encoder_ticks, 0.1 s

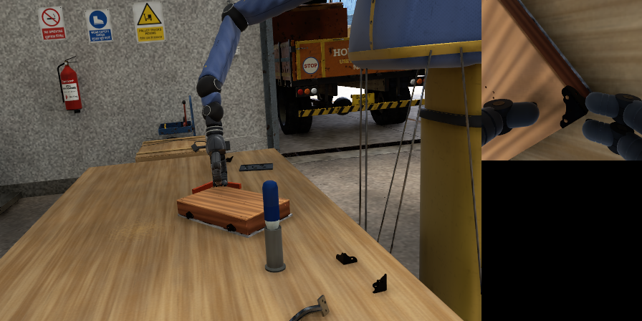R joints 78 47 -123 106 -31 -5 -123, 625 -183 818, 3 41 -91, -12 -91 -41, 44, tips 0 -34 159, 15 32 160, -15 32 160. Torso joints 909. Base. Camera 697 1206 1222, -11 -97 -23, -99 13 -8
2939,2585,650,3249,1695,1993,652,44,0,-34,159,15,32,160,-15,32,160,909,0,0,2048

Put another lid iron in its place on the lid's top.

2940,2582,652,3249,1693,1993,655,44,0,-34,159,15,33,160,-15,33,160,909,0,0,2048
